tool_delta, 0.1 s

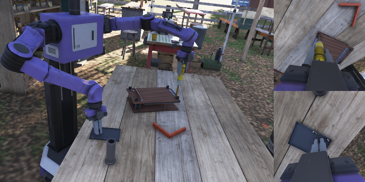R -127 651 826, 16 97 -20, -79 0 -61, 7. L 313 421 1166, 0 100 -1, -88 -1 -48, 34. Base. Camera 685, 4 45 89, 100 -10 0

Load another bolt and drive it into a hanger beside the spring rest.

R500500500500500500501 L500500504501500500467 B500500500
